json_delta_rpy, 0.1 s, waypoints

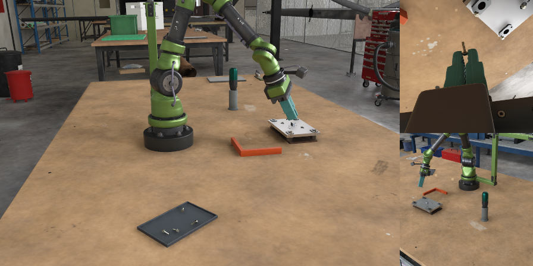R 385 -127 873, 45 1 -89, 50 83 26, 6. Camera -70 -1216 1199, 14 94 -32, 99 -15 -2

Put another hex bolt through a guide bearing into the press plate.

{"arm": {"position": {"x": 2.5, "y": 14.1, "z": -3.7}, "rotation": {"roll": 4.1, "pitch": -10.3, "yaw": 17.3}, "grip": 0.04}}
